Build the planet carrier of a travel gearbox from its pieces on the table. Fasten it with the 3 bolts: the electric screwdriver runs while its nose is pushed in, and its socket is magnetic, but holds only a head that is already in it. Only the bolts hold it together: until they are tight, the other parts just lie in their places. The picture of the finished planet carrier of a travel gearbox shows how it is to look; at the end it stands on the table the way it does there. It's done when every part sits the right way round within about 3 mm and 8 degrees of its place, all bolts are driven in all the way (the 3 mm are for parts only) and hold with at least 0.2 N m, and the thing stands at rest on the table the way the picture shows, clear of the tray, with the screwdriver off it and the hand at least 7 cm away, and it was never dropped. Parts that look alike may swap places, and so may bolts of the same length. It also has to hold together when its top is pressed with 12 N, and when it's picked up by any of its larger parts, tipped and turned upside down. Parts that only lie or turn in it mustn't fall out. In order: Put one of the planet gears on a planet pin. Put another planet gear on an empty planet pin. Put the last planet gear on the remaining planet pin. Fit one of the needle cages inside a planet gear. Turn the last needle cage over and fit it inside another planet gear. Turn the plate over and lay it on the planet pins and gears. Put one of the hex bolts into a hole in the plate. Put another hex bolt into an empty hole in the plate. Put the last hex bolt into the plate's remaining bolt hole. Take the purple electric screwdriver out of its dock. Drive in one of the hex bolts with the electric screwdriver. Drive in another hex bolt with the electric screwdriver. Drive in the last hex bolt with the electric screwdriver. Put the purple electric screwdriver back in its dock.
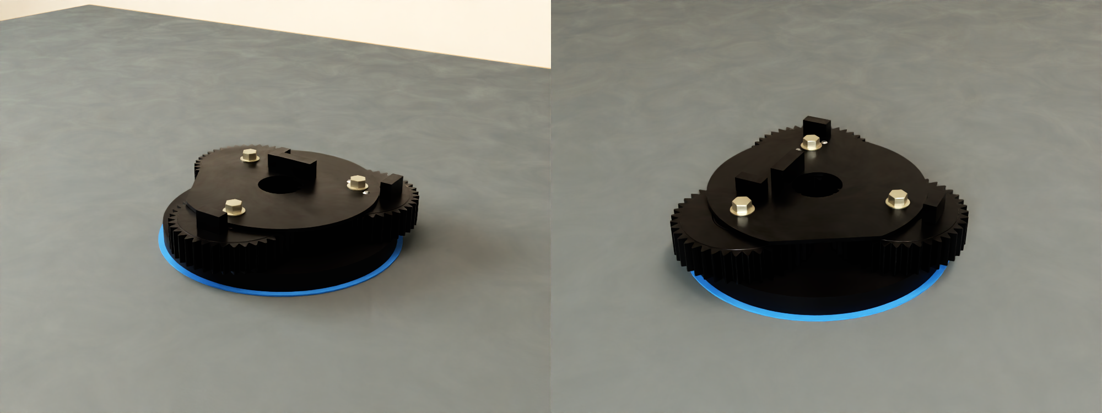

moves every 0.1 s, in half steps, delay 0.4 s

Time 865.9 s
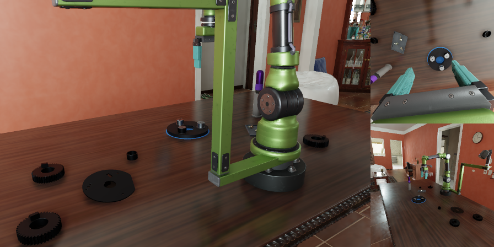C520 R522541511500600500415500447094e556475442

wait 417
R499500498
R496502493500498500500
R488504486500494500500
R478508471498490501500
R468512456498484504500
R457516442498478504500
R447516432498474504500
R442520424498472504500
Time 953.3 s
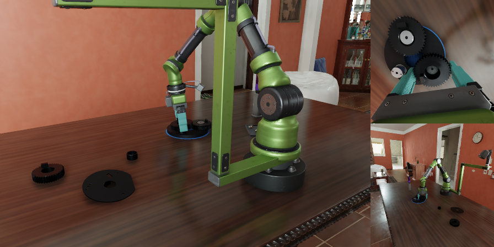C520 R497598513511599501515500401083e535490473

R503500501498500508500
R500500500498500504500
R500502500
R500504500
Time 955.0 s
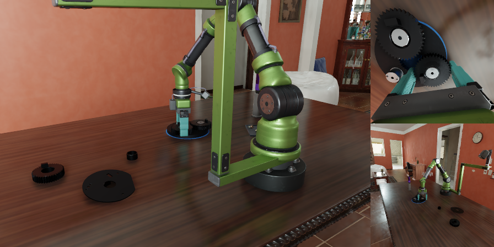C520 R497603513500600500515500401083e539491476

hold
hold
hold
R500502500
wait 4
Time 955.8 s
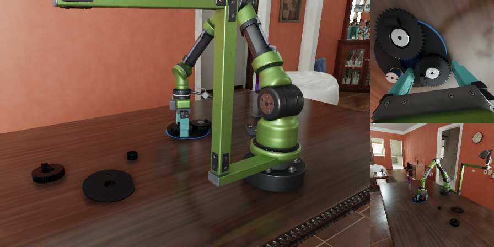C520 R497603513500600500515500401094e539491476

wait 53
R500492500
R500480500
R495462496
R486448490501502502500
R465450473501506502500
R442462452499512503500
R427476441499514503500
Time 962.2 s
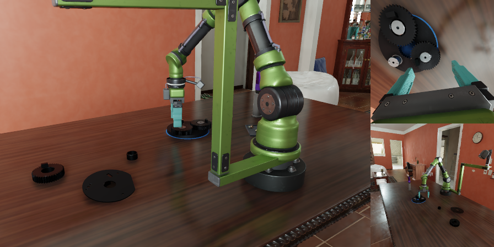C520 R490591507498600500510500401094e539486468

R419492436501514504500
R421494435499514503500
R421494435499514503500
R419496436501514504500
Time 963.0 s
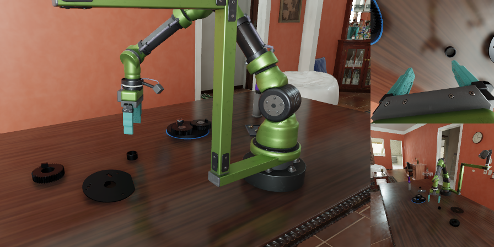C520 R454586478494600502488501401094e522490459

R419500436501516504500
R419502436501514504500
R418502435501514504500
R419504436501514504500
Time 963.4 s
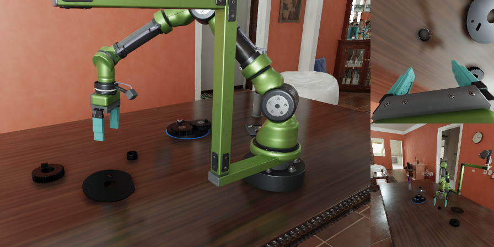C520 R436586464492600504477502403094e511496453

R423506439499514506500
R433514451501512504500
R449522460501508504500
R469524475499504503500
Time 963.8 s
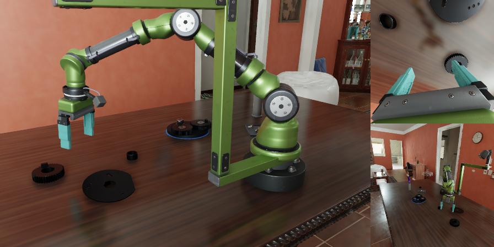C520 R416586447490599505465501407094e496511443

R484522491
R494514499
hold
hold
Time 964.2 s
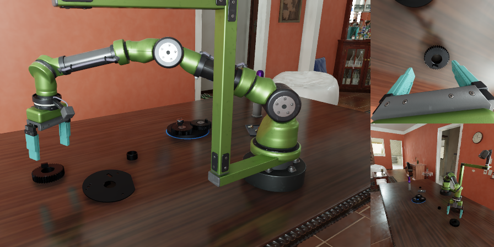C520 R404589438488599506457500410094e488524437

hold
hold
hold
hold
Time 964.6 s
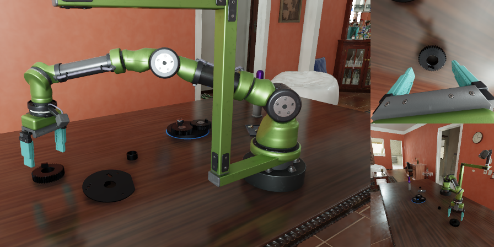C520 R402592437488599506457500410094e487528436

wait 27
R500502500
R499508498
R499518498
R499528498
R500536500
R500542500
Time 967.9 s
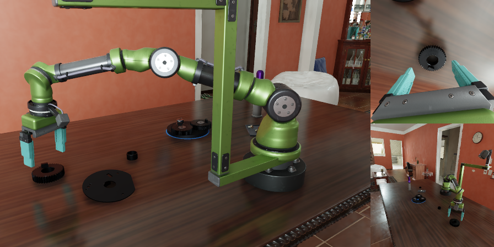C520 R402593437487599506457500410094e487528436

R500542500
R500532500
R498520501
hold
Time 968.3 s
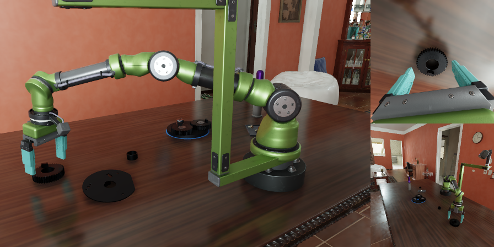C520 R402601436488599506457500410094e486531436

R499502498
hold
R500500500500500500460
R500500500500500500460
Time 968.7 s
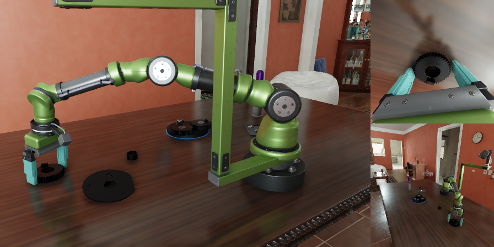C520 R402606436488599506457500410094e485533436

R500500500500500500460
hold
R500500500500500500460
R500500500500500500490
R500500500500500500490
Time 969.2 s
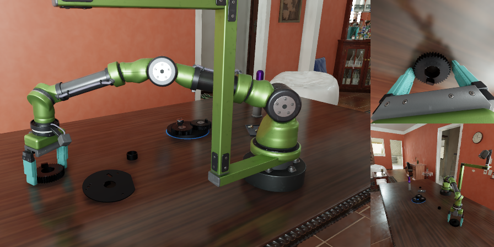C520 R402606436487599506457500410092e485533436

R500500500500500500490
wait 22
R500498500
R500490500
R501476502
R503452508
R511432517500502500500
R533438538500504500500
R555454560500506500500
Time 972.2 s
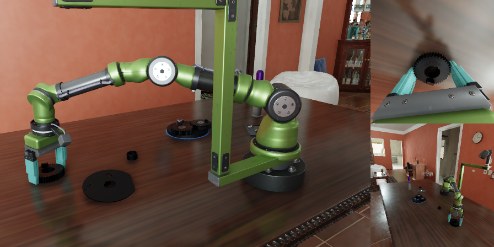C520 R402606436488599506457500410083e485533436

R567470571500506500500
R572478575500506500500
R572486579500506500500
R571488577499506498500
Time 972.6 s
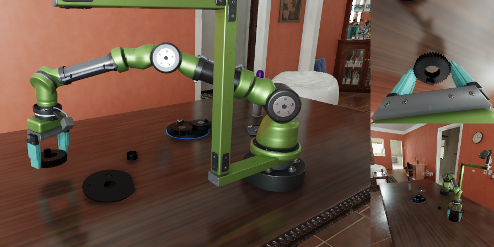C520 R406594441488599506456500410083e489522439

R573490576501508497500
R573490576502508499500
R573490576500506500500
R575490575500506500500
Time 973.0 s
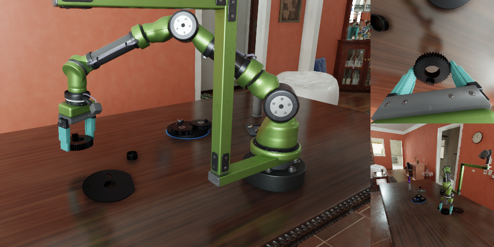C520 R423590459487599506451499413083e503503450

R575492575502508499500
R573494576502506499500
R571494577499506498500
R571494577499506498500
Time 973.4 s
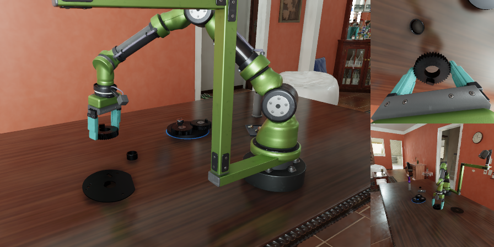C520 R439588476488599507447499415083e514494456

R571494577500508500500
R571494577500508500500
R570496576500506500500
R570496576502506499500
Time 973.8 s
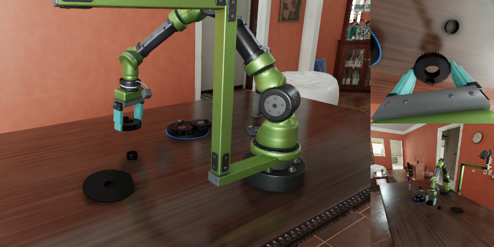C520 R453588491489599508443500418083e521491460

R570496576502506499500
R570498576500508500500
R570502576500508500500
R568504573502506499500
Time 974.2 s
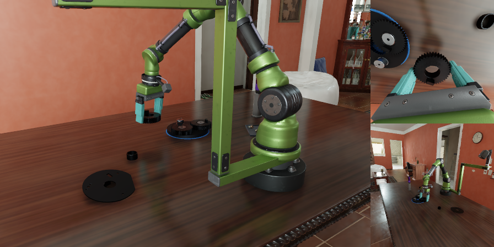C520 R469588508489599508439499421083e529489466

R560512561502504499500
R547520548501504502500
R526522528
R511518509500502500500
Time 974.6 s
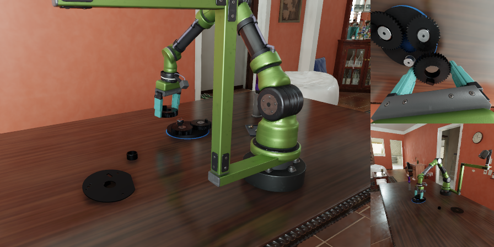C520 R484588525490599509435500424083e535490472

R501508502
R500500500
hold
hold
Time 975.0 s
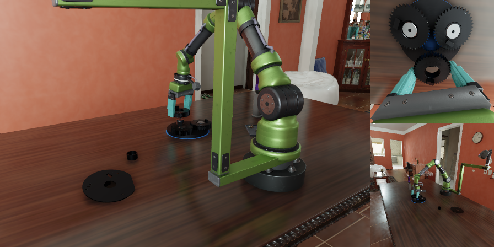C520 R494593536489599510433500426083e538493478

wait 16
R500500500
R499504498
R499506498
R500508500
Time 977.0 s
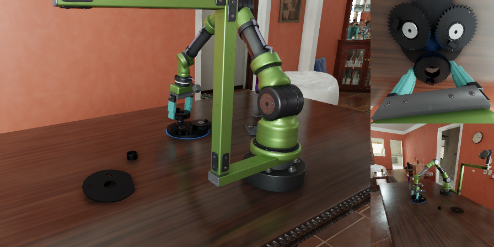C520 R494594536490599510432500426083e537493478

R500510500
R500512500
R500510500
R502510499
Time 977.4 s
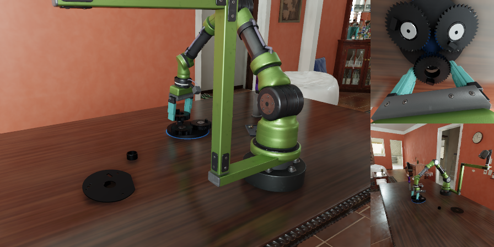C520 R494596536490599510432500426083e537494479

R502508499
R502506499
R501504502
R501502502
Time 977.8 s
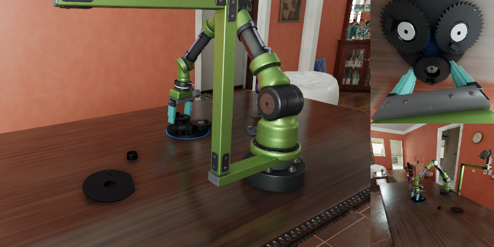C520 R494599536490599510432500426083e536495480

R500500500
hold
R500500500
hold
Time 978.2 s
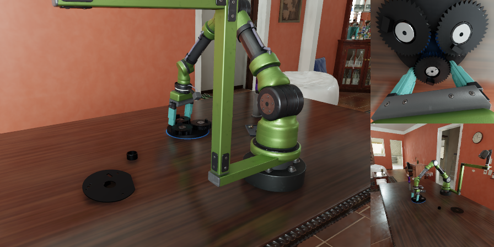C520 R494601536490599509432500426083e536496481

R500498500
R500498500
hold
hold
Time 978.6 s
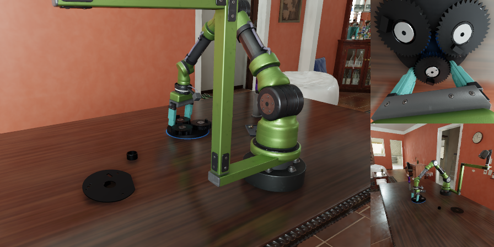C520 R494602536490599509432500426083e536496481

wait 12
R500502500500500500514
hold
hold
hold
hold
hold
hold
hold
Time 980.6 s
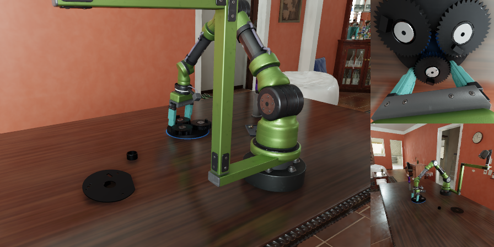C520 R494602536490599509432500426094e536496481

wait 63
R500498500
R500490500
R499480498
R497462495
R491446487500502500493
R480450460497506499500
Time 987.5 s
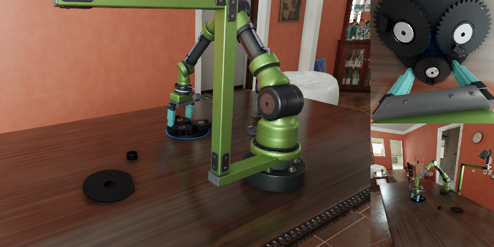C520 R494602536490599509432500426094e536496481

R469464429496510498486
R463478412496514498500
R461488406494516499488
R460494404493516497500
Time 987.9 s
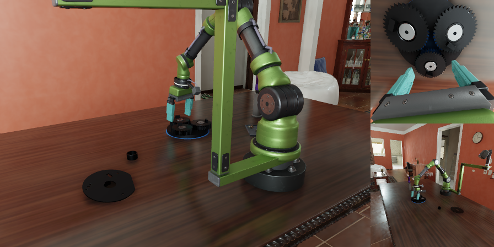C520 R493593534490599510431500427094e537491475

R458494405495514496493
R459496407496514498500
R459498407496516498494
R458498405495516496500
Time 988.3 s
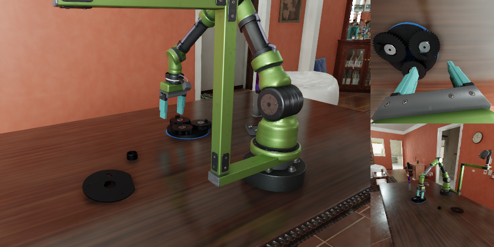C520 R485588514492599507424498435074e534486464

R458498405495514496497
R461500406496514498500
R459502407496516498500
R459504407495516496500
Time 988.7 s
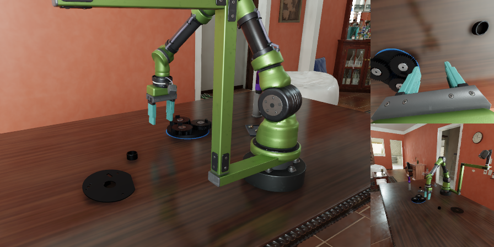C520 R477588496495600505418499443061e532484457

R460506411495514496500
R467514426496512498500
R475524445497510499500
R486526468
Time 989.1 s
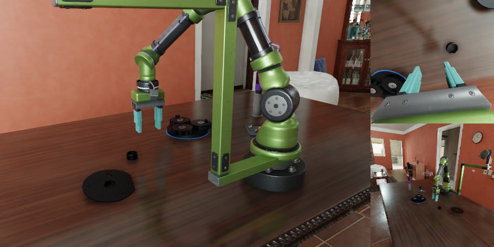C520 R467588472498600503411499455058e526484449

R495524489
R499514498
hold
hold
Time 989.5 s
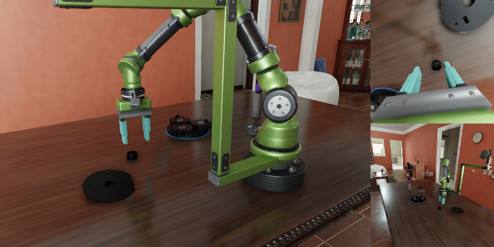C520 R461591458500600501408500462058e522486446

R500500500
hold
hold
hold
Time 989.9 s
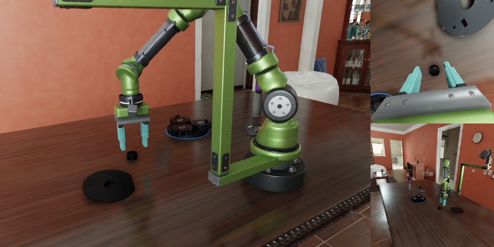C520 R460594457500600500407500462058e520487446

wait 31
R500502500500500500503
R499506506
R496512512500500500491
R490520524e486516522
R487528531500500500488
R488532525
R491532518
R495526511
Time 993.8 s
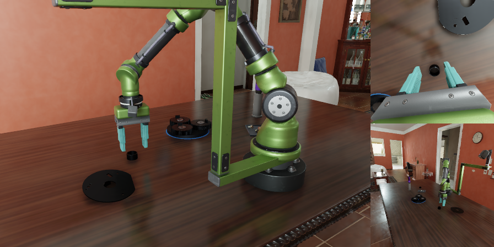C520 R460595458500600500407500462058e519488447

R499520503
R500510500
hold
R500500500
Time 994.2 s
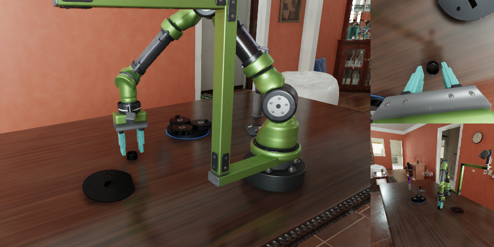C520 R457603464500600500407500462046e514493452

R500500500500500500460
R500500500500500500460
R500500500500500500460
hold
R500500500500500500460
R500500500500500500490
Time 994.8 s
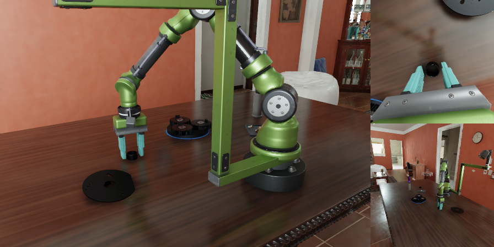C520 R457605464500600500407500462046e513494452

R500500500500500500490
R500500500500500500490
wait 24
R500498500
R500490500
R500480500
R502462503
R508446512498502501500
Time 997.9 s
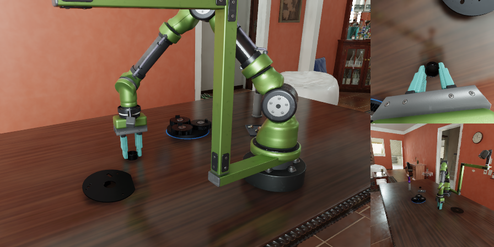C520 R457605464500600500407500462033e513494452

R520448537498504504500
R535460563499506506500
R542474578500508507500
R544482584498508508500
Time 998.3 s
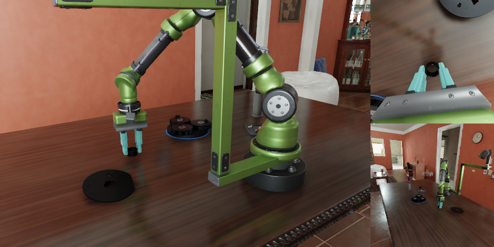C520 R458600464500600500407500462033e515492452

R547488584498506508500
R548488586498506508500
R548490586498508508500
R546492587498508508500
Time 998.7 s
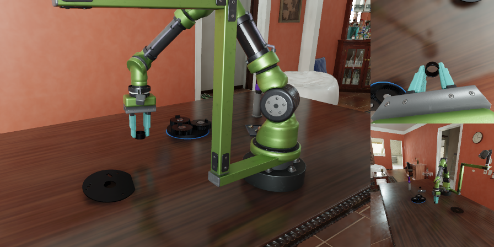C520 R465591479495600499406495467033e527486456

R546492587498508508500
R548494586498508508500
R547496584498508508500
R547498584498508508500
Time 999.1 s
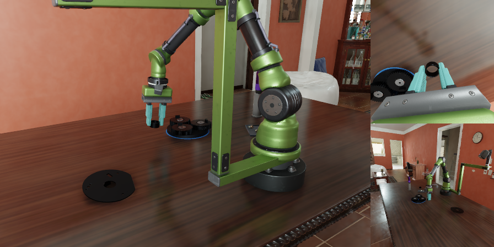C520 R474588495489599498405488471033e532485460

R547498584498508508500
R545502581497508509500
R537512566497506507500
R525522548498504504500
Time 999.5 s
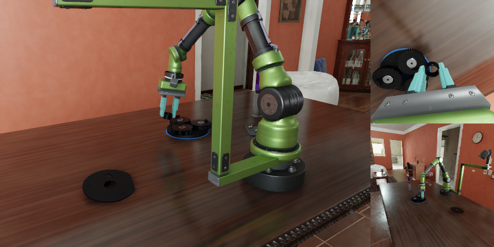C520 R486587517481598497404481478033e539487470

R512524525
R506520508
R501510502
hold
